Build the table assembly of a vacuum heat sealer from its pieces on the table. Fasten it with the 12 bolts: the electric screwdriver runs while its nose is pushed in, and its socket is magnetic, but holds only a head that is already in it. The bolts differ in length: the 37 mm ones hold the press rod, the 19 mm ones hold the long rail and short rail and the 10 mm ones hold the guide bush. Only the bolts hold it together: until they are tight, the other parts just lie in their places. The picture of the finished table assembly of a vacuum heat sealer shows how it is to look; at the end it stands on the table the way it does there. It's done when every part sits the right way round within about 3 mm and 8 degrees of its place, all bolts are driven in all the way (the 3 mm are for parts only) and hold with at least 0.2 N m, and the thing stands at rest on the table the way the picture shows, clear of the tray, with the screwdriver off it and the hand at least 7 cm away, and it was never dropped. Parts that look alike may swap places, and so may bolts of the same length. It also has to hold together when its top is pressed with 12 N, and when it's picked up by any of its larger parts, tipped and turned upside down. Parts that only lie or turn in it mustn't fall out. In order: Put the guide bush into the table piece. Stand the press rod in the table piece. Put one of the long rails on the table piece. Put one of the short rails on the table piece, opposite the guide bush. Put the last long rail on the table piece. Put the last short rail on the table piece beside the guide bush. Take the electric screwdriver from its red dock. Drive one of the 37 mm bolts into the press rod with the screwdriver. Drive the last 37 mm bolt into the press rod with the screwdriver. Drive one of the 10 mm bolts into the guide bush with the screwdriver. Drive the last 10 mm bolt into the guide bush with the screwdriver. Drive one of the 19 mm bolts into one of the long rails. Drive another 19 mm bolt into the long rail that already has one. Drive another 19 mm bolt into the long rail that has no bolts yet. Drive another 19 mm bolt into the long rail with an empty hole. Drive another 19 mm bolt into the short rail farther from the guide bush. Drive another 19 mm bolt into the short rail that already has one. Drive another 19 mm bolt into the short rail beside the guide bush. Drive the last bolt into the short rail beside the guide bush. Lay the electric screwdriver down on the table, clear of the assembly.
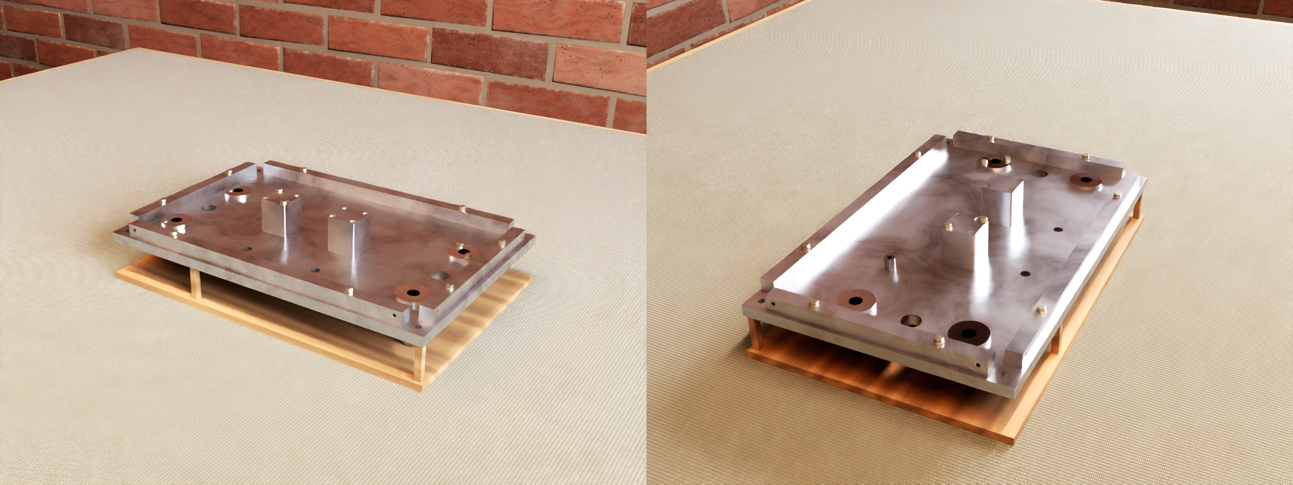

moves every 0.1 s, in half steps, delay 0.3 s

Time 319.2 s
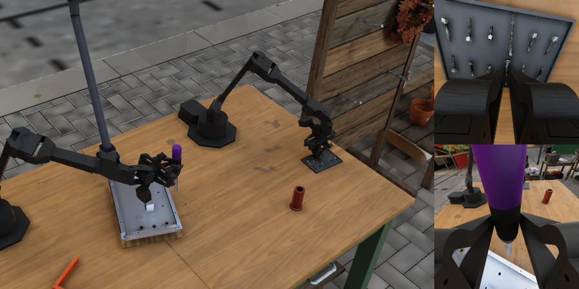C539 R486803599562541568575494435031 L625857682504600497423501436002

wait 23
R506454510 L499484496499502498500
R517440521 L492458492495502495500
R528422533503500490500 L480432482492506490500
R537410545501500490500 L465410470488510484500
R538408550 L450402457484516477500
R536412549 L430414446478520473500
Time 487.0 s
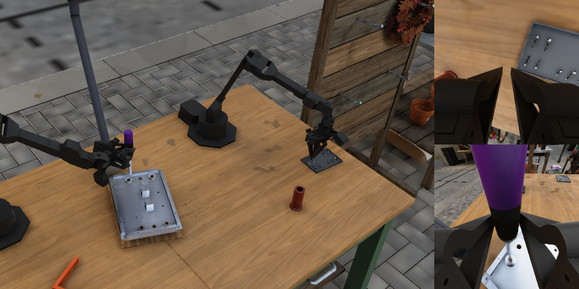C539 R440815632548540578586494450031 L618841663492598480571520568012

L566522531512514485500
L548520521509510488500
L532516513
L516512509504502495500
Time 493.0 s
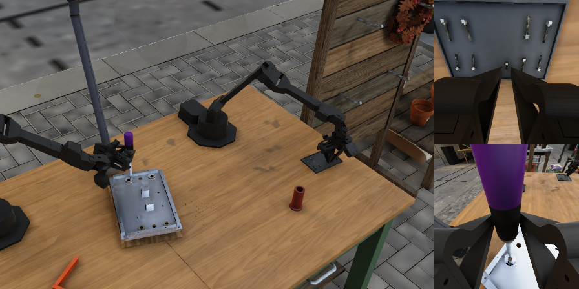C539 R440817632548540578587494450031 L637855674504600497585498553012

R500492500502500499500 L500498494
L500498494
hold
R502488501
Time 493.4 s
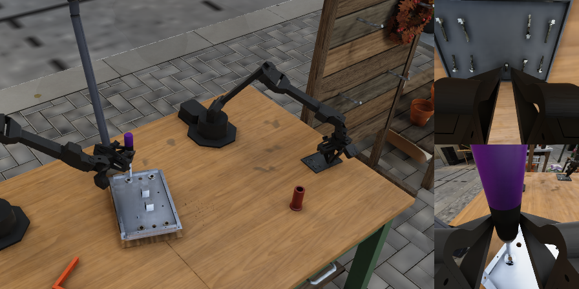C539 R440818632548540578587494450031 L637857674504600497585498553012

L502494494501502498488
hold
hold
hold
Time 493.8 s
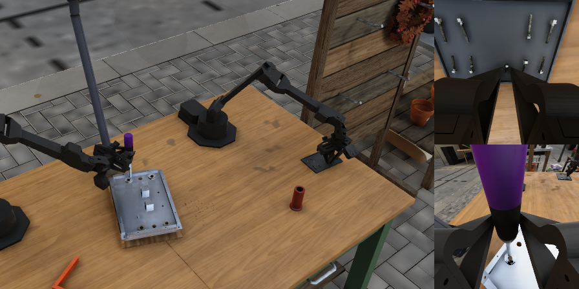C539 R440818632548540578587494450031 L637857674504600497585498553012

hold
hold
hold
hold
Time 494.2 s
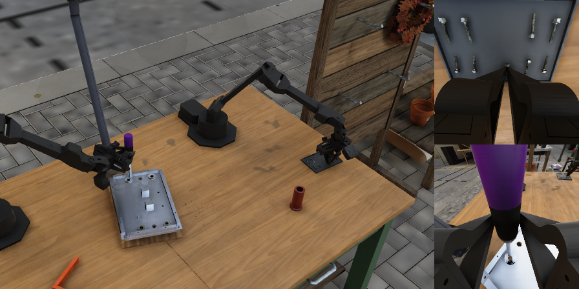C539 R440819632548540578587494450031 L637857674503600498585499552002

hold
hold
hold
hold
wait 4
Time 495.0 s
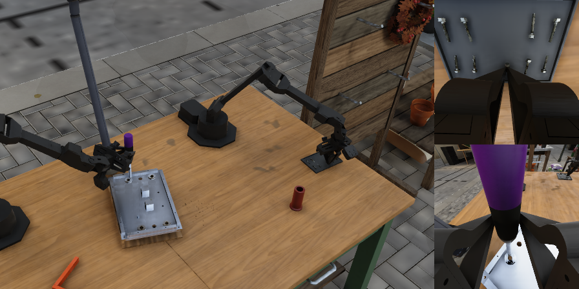C539 R440819632548540578587494450031 L637857674503600498585498552002

hold
hold
hold
hold
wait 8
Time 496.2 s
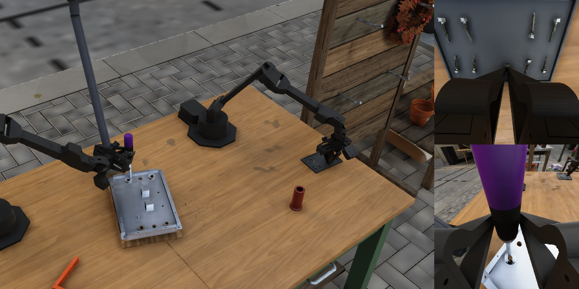C539 R440819632548540578587494450031 L637857674503600498585498552002

hold
hold
hold
hold
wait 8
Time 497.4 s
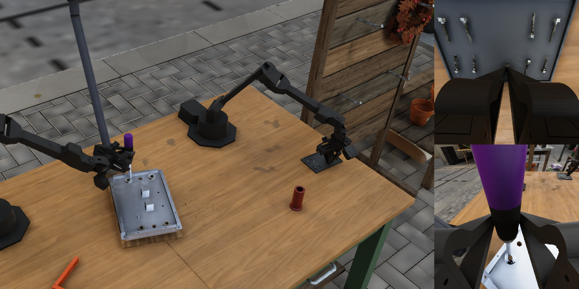C539 R440819632548540578587494450031 L637857674503600498585498552002

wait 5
R501486502
R499488504503498497500
R505484505504500495500
R509478506
R511476507
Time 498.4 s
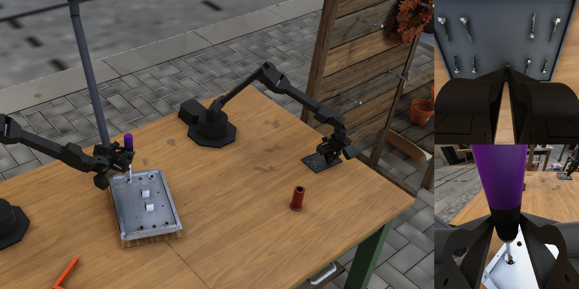C539 R440819632548540578587494450031 L637857674503600498585498552002

hold
R507482504
R501488502501500496500
R501490502
hold
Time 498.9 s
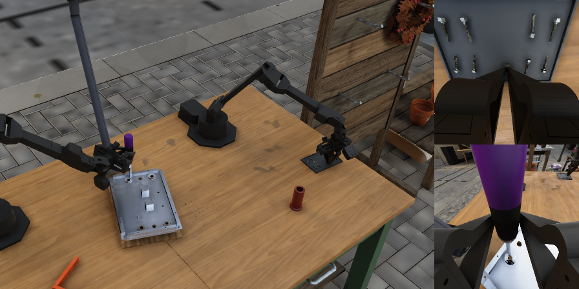C539 R440819632548540578586495450031 L637857674503600498585498552002

R500490500
hold
hold
hold
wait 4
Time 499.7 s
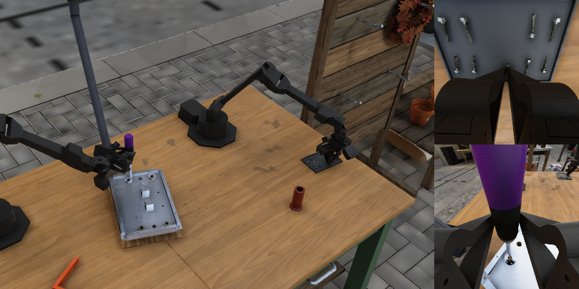C539 R440819632548540578586494450031 L637857674503600498585498552002

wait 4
R500490500501498498500
hold
hold
hold
R502490501
hold
hold
hold
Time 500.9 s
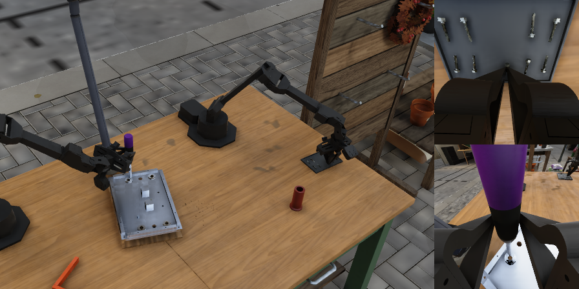C539 R440819632547540579587494451031 L637857674503600498585498552002

L506494500
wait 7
L503480497497500497500
R501490498 L494452490495496495500
R501494498 L481424480489490493500
R498502499500502500500 L463402469483482493500
R496508499 L447390459475476491500
R495516496498500501500 L426404451471472494500
R493520496 L411422447468470497500
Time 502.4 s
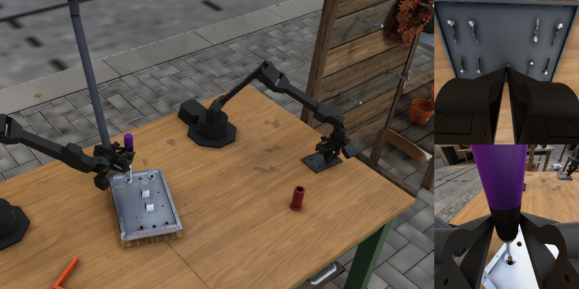C539 R440819632547540579587494451031 L635855673503600496583500555002

R495520496495498503500 L400438441466468503500
L393448436465468507500
L388454432466468511500
L384458431465468515500
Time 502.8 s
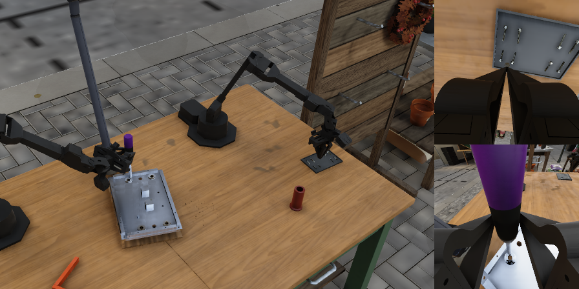C539 R440820632548539579587494450031 L623844667504599483574508567002

L379462434466472520500
L379464436468474525500
L381464436470476527500
L381462434473478532500
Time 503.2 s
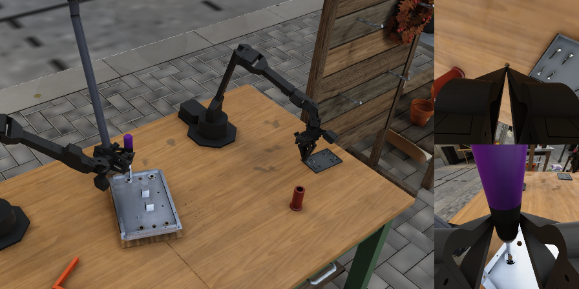C539 R440820632547540579587494451031 L605841657499595467559527576002

L383464435474482534500
L385464435477484539500
L386464438480486542500
L390464441484488543500
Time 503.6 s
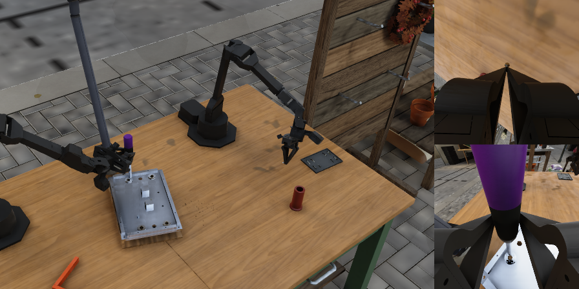C539 R440820632547540579587494451031 L587838648489588454543546578002

L392468441487492546500
R495516496 L391472443491494547500
R495518496 L389474443497496549500
L389476443501498550500
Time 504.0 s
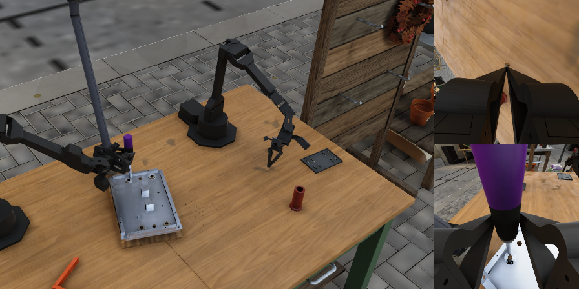C539 R440820632547540579587494451031 L569836639472579445524561576002

L393476446503500551500
R495518496 L396474447505500549500
L401474446508500548500
R495520496497500503500 L403474444510502546500
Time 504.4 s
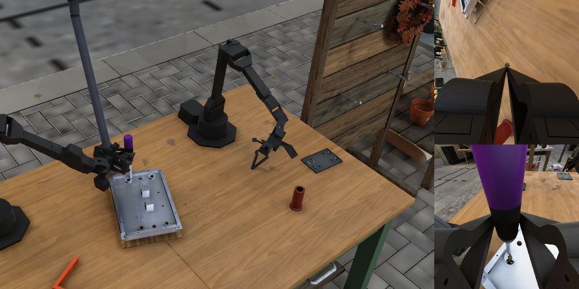C539 R440820632547540579587494451031 L552833631454569444505565576002

L406472441511502544500
L408470442513504545500
L410470444515504544500
L409470446517504542500
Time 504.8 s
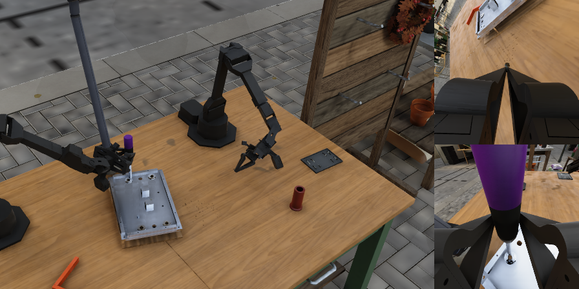C539 R440820632547540579587494451031 L537831624437558448488559580002

L410470449519504543500
L410470450522506541500
R495518496 L411470453522506541500
L413470453522506539500
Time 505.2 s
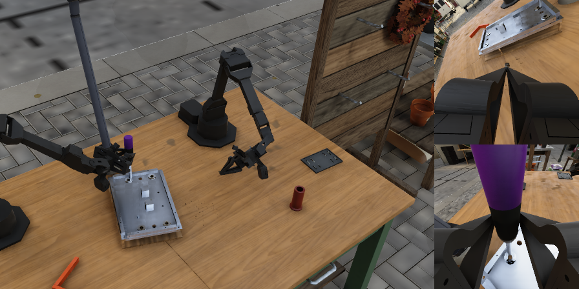C539 R440821632547540579587494451031 L522829616424546454476546586002

L415470454523506537500
R495518496 L421470454524506534500
L427472457523506531500
R495518496 L436474462518506526500
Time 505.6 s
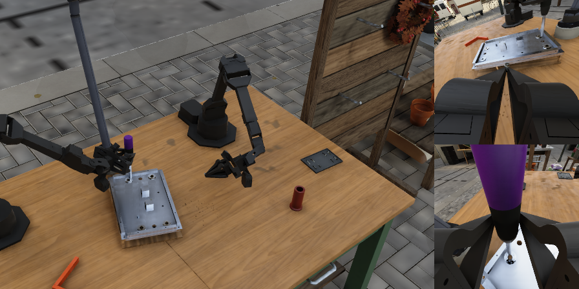C539 R440821632547540579587494451031 L509826610414534462470526592002

L449476467515506523500
R495518496 L461478475510504517500
L474478481
L485480488500502506500
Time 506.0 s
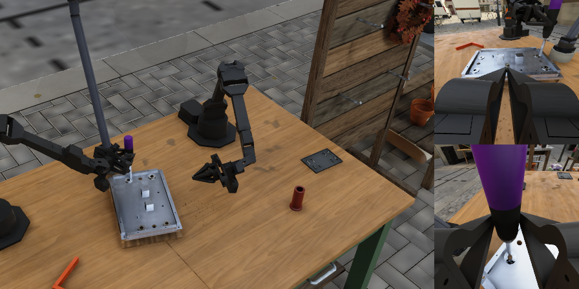C539 R440821632547540579587494451031 L497825604408524470470506595002

L491480489
hold
hold
hold
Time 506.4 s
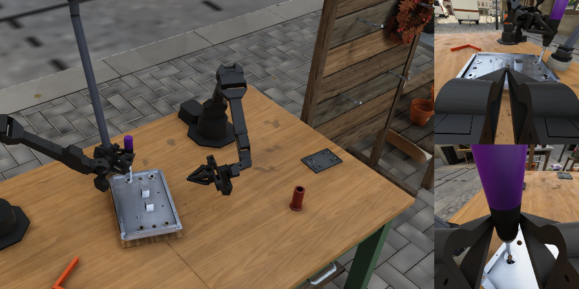C539 R440821632547540579587494451031 L494824602406521472471501596002

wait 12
R495516496
R501498496498500499500
R507476496502502494500
R509464496502502492500
R511454499505502491500
R511448499
R511442499
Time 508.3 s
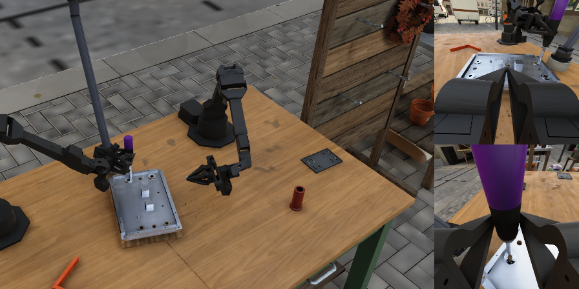C539 R440821632548539579587494450031 L494824602406521472472501596002

R511430497
R509416496505502489500
R509408496504502486500
R509408496
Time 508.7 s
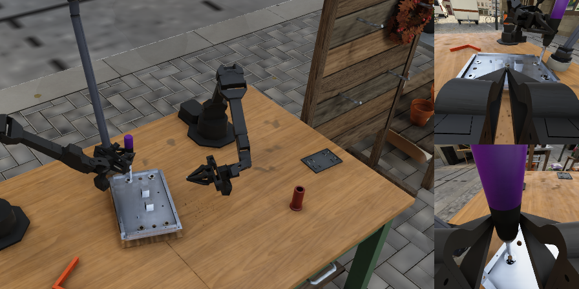C539 R440820632547540578587494450031 L494824602406521472472501596002

R509420498
R509432498503502488500
hold
hold
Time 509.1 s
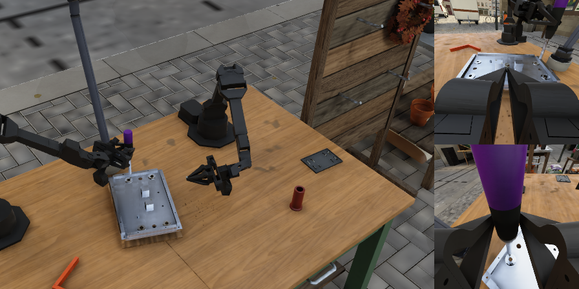C539 R440814632548540578586494450031 L494824602406521472472501596002

hold
hold
hold
hold
hold
